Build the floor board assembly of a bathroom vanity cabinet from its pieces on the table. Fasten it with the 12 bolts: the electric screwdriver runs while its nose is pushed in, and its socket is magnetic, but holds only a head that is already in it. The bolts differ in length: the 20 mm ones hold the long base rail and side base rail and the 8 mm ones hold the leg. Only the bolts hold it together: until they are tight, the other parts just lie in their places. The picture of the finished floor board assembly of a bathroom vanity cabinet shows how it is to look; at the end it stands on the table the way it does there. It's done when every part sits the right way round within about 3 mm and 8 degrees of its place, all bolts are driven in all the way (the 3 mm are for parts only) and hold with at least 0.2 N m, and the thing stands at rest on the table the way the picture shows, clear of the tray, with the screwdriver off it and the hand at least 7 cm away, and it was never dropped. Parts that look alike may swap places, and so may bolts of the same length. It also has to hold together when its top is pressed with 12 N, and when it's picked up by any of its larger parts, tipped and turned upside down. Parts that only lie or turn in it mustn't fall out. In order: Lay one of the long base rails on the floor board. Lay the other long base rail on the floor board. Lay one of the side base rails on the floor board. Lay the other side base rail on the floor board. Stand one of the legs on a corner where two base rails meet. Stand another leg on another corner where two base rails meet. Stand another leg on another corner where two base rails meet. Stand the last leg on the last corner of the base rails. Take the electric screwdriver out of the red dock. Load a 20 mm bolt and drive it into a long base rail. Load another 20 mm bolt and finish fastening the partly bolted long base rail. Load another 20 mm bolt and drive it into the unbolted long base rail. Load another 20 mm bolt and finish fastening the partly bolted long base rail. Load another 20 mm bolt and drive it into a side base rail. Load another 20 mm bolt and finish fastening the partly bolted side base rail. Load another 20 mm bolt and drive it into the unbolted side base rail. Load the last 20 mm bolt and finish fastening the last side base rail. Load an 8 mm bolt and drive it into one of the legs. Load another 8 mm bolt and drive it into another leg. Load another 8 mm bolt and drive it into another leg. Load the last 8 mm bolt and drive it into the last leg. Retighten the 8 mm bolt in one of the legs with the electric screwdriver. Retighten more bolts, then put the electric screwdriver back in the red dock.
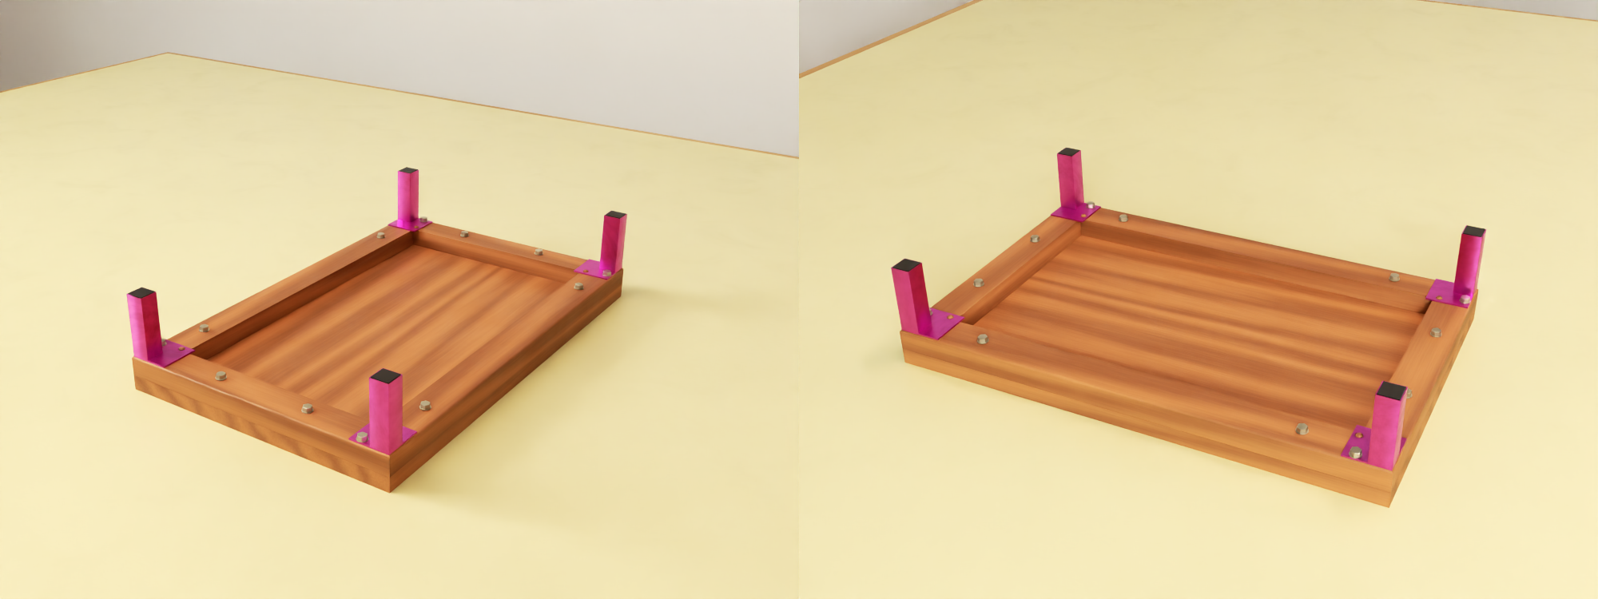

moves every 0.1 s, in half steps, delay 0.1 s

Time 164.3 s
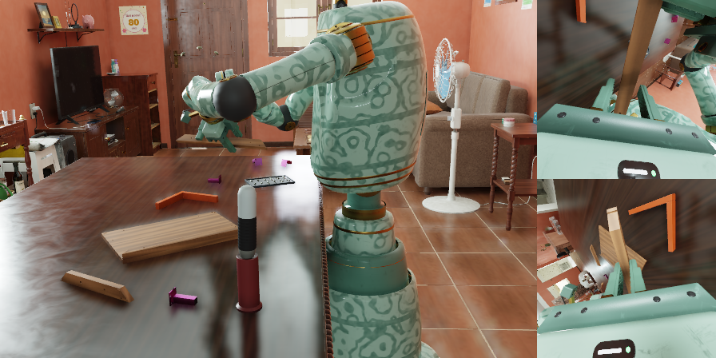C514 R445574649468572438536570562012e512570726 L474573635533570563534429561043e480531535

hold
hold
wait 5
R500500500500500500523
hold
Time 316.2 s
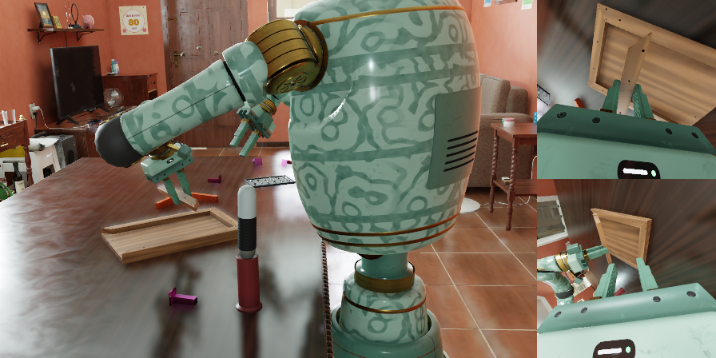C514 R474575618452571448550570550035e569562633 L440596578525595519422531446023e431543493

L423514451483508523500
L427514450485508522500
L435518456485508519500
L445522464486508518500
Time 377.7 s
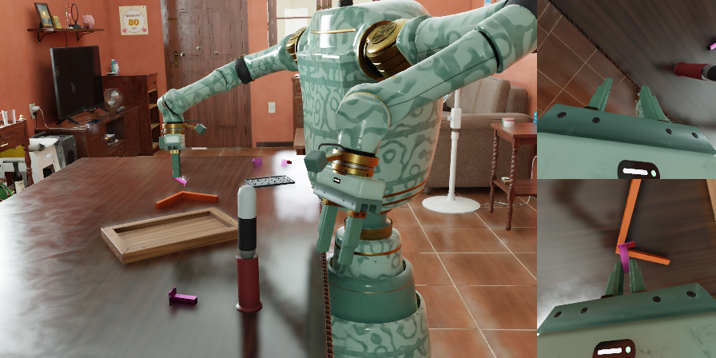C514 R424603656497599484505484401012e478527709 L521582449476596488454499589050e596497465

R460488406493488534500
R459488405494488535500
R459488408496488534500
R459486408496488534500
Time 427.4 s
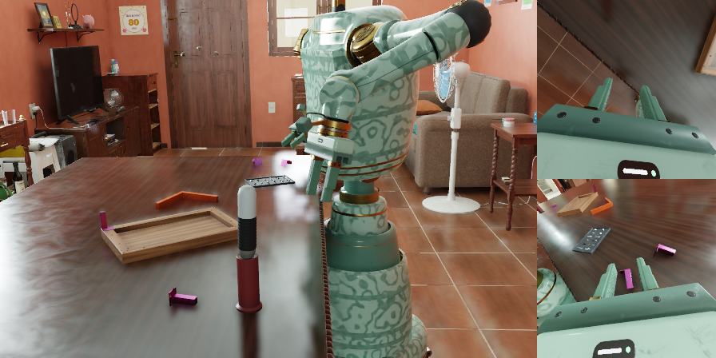C514 R513602761434540437431500572030e597548754 L522582527475596489457499590050e598497541

R509552498e484532488
R507554499
R506546500
R503534500
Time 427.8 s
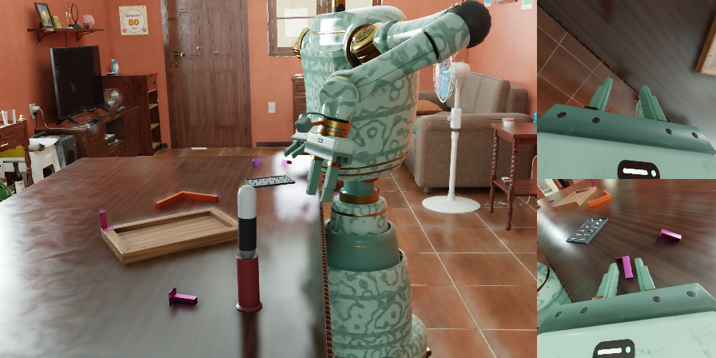C514 R514612761433539437431500572030e594555751 L522582527475596489457499590050e598497541

R501522499501498499503
R500510500
R500504500500500500496
hold
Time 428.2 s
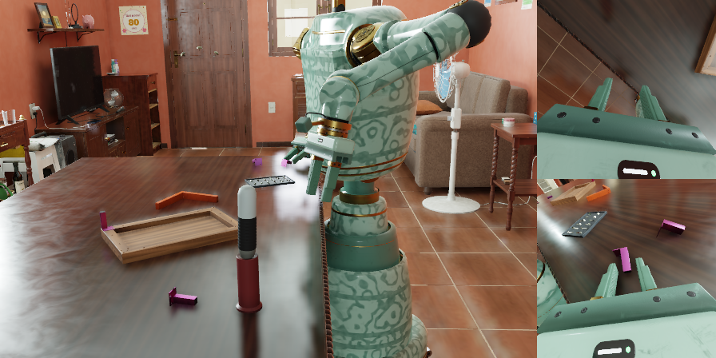C514 R514617761434540436430500572031e592557752 L522582527475596489457499590050e598497541

hold
R501498501500500500471
hold
R500500500
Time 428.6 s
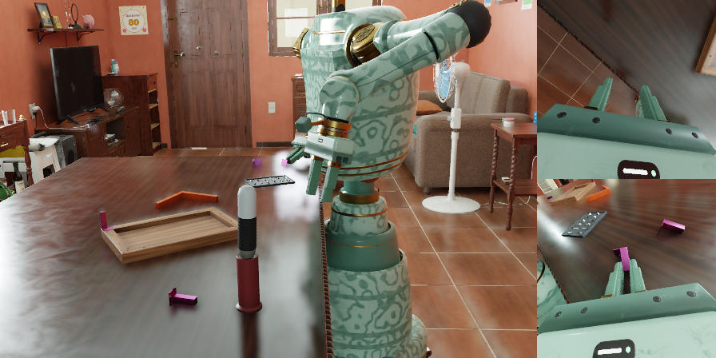C514 R515617761434540436431500572012e592557751 L522582527475596489457499590050e598497541

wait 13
R500494500
R500488500
R500478500
R497466497501500501500e512486495
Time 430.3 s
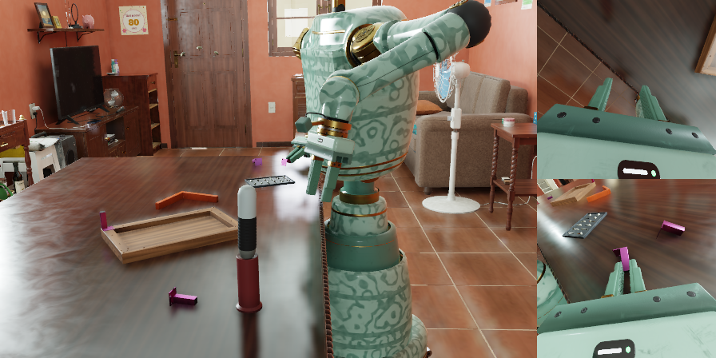C514 R515615761434540436430500572012e592557752 L522582527475596489457499590050e598497541

R492460488508496503500
R488460478517492509500
R483468464526488514500
R480480451536484519500e508510444
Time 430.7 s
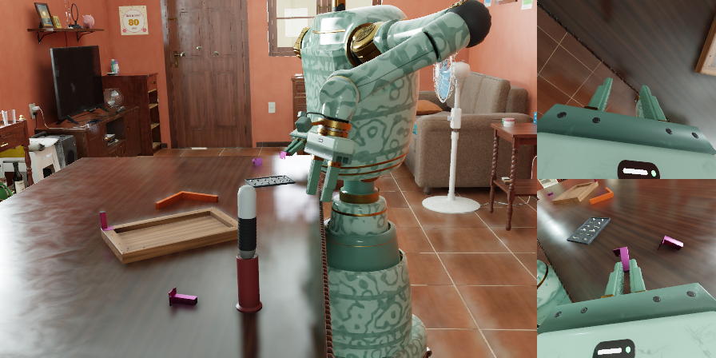C514 R513608758435542437428493569012e596553749 L522582527475596489457499590050e598497541

R476488441543480520500
R472492436547476522500
R467494446547472522500e496514460
R465494462546468520500
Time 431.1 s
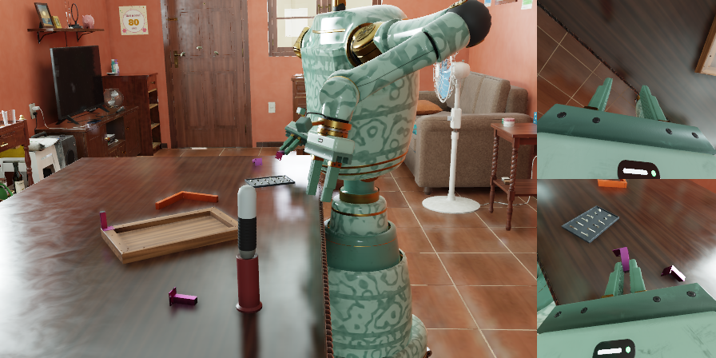C514 R508605746437552443423462551012e597556736 L522582527475596489457499590050e598497541

R460494480546466520500
R455494495544466519500
R447496505539468516500
R436498504535470514500
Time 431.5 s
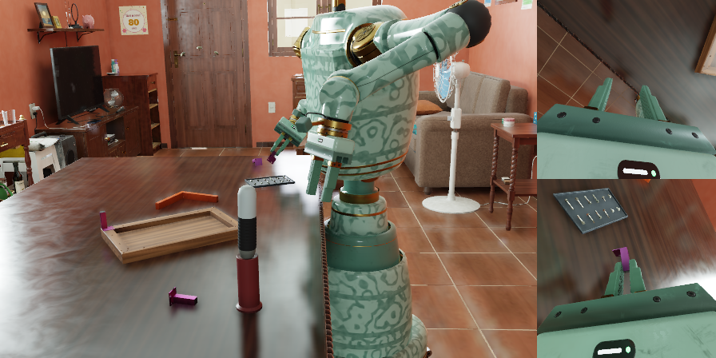C514 R499604741442562447422439514012e593561736 L522582527475596489457499590050e598497541

R425496492532470511500
R419494479528472510500e429548546
R418494467525472510500
R424496458524474508500e418544526
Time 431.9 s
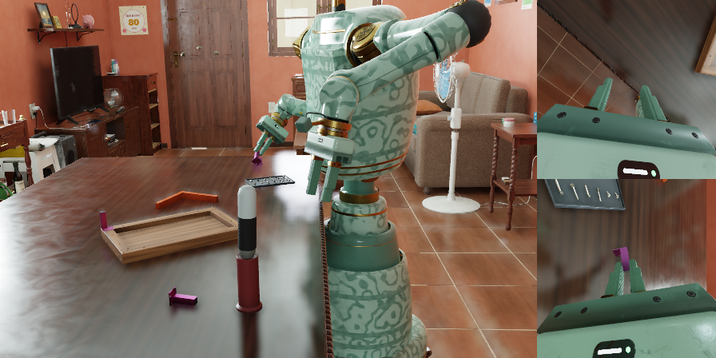C514 R483604739448569450429432480012e580570746 L522582527475596489457499590050e598497541

R432496446521476508500
R442496434520476507500
R455496422518476508500e433532489
R466494409517476506500
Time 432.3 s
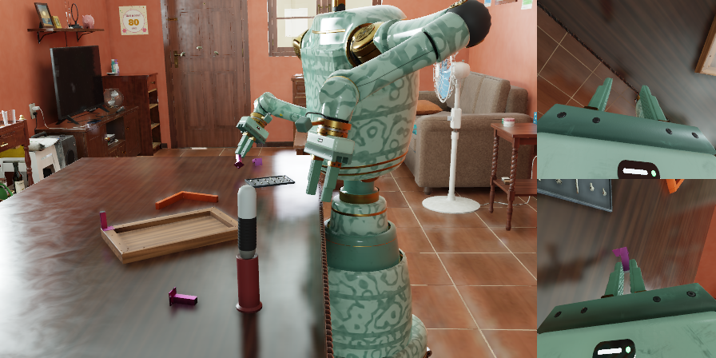C514 R468604728453575453439434456012e563579751 L522582527475596489457499590050e598497541

R475494404515474505500e442526469
R479496403515474505500
R489498402517470506500
R501500404517466506500
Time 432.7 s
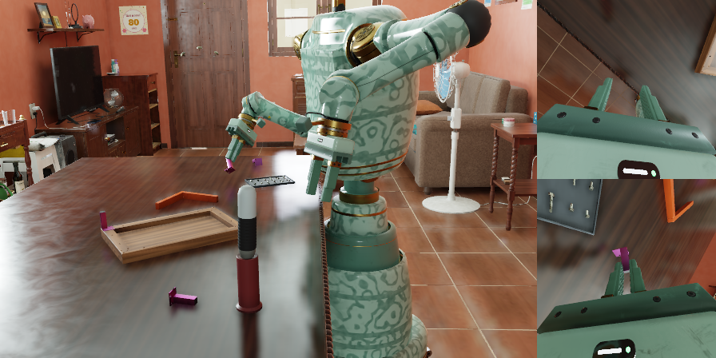C514 R462603707459579454452439437012e550585744 L522582527475596489457499590050e598497541

R514498409518460508500e460510469
R525494412518454508500
R535492419518450508500
R540492431518446508500
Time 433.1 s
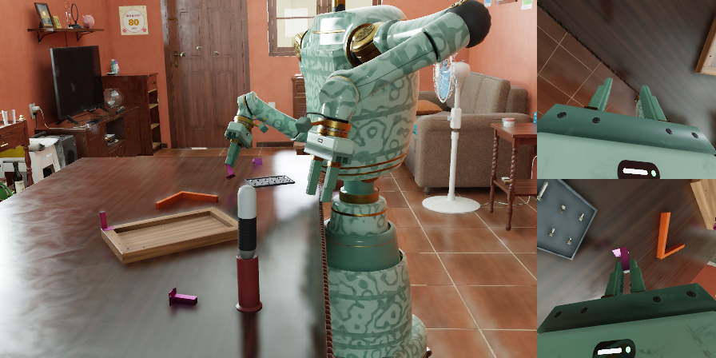C514 R464603687468583455477447418012e541587738 L522582527475596489457499590050e598497541

R539492442517442509500
R535492452514442509500
R528492453511442509500e454500488
R519492453510442508500
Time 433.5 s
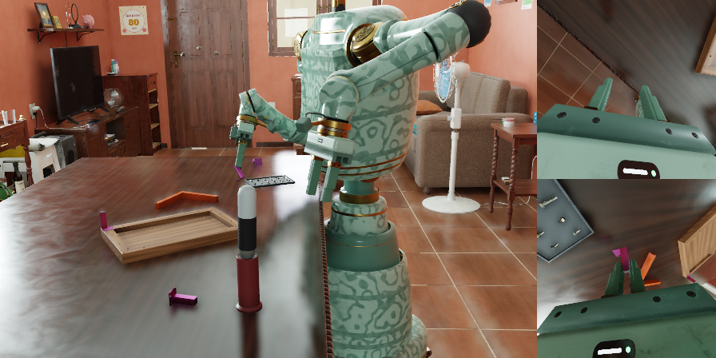C514 R472601674480587455518458411012e532588736 L522582527475596489457499590050e598497541

R509490448507442507500
R498490445502440509500
R489490440498440510500e438488468
R482488435495442510500
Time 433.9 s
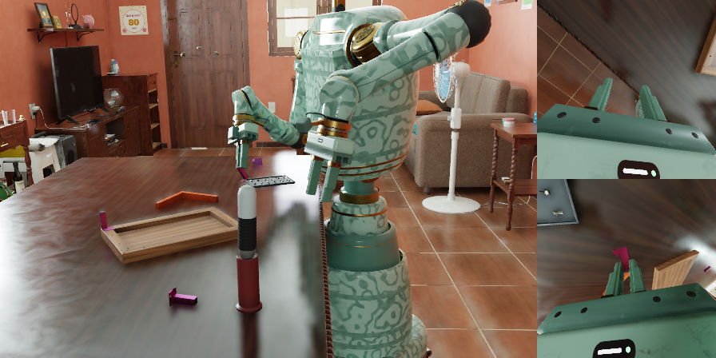C514 R474599663495589454558465426012e519587732 L522582527475596489457499590050e598497541

R476488432494442511500
R473490432492444512500e447480451
R475490431488444514500
R476488432485444513500
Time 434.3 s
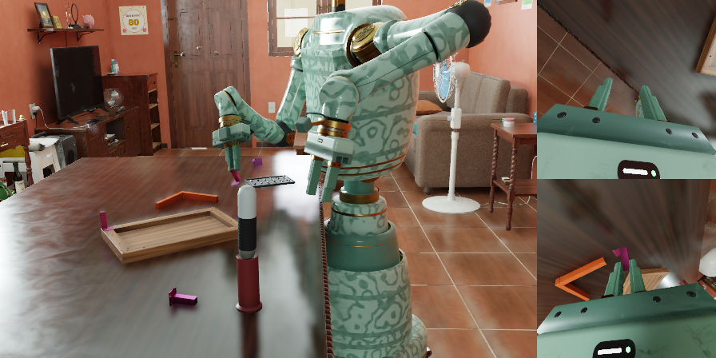C514 R469597648509587451586469460012e506583722 L522582527475596489457499590050e598497541

R475486431482444513500e464474446
R475486431479446516500
R473488429478448517500
R471488429475450517500
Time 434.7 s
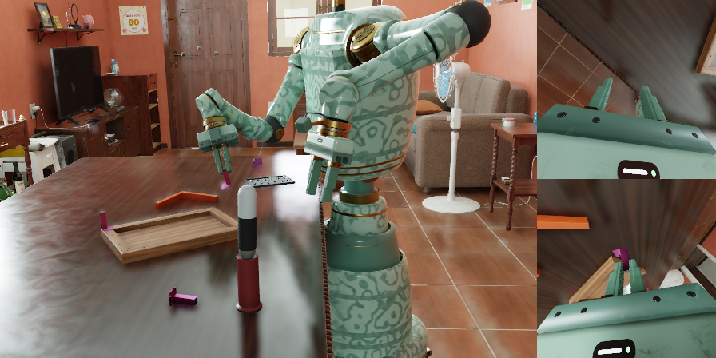C514 R463595633522582447597476504012e497577711 L522582527475596489457499590050e598497541

R473494435475454517500
R477502442477460516500
R482510457482472513500
R489516470487482509500
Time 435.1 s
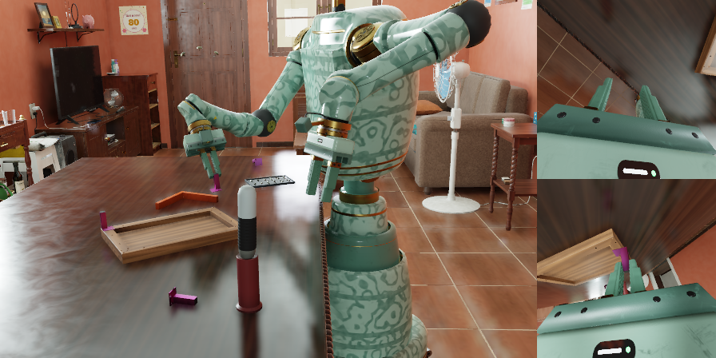C514 R458594618532576443591492541012e491569700 L522582527475596489457499590050e598497541

R494518481491490505500
R496516493
R499510499
R501506501
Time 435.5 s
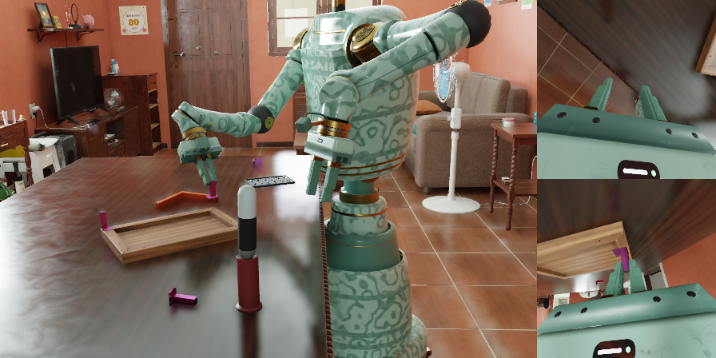C514 R456597614534574442587499549012e490566697 L522582527475596489457499590050e598497541

hold
hold
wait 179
R500504500
R499510499
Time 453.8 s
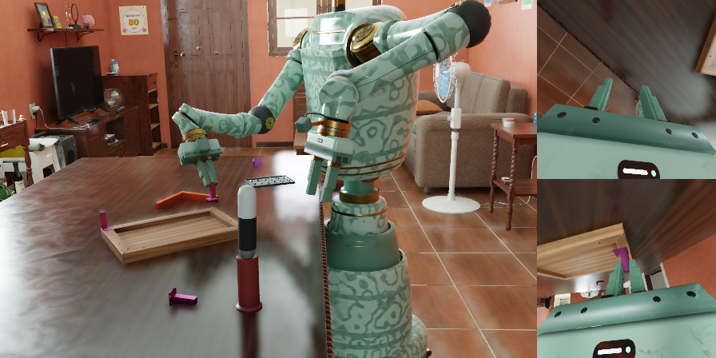C514 R456598614534573441587499549012e490566697 L522582527475596489457499590050e598497541

R499518499
R497524500
R499520501
R499512501
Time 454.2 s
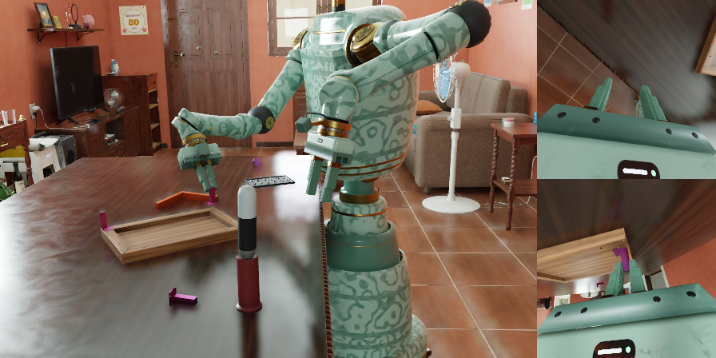C514 R456602613534573441587498549012e490566696 L522582527475596489457499590050e598497541

R500506500
hold
hold
hold
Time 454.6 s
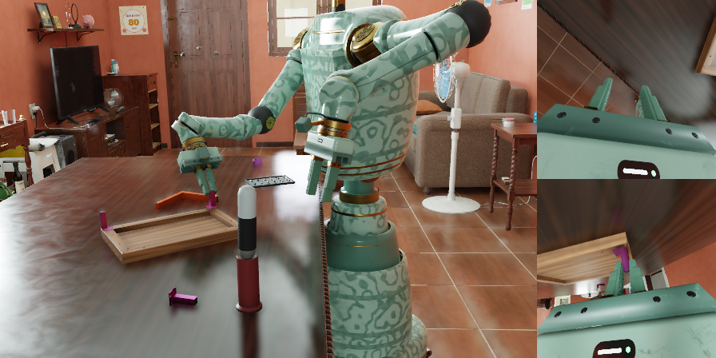C514 R455604613534573441587499549012e490566696 L522582527475596489457499590050e598497541

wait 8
R501502501
hold
R501504501
R500506500
R500506500
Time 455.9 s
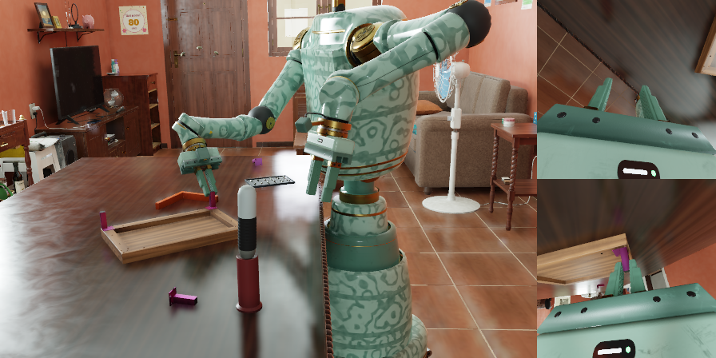C514 R456605614534573441587499549012e490567696 L522582527475596489457499590050e598497541

R500506500
R500508500
R500512500
R500500500500500500500
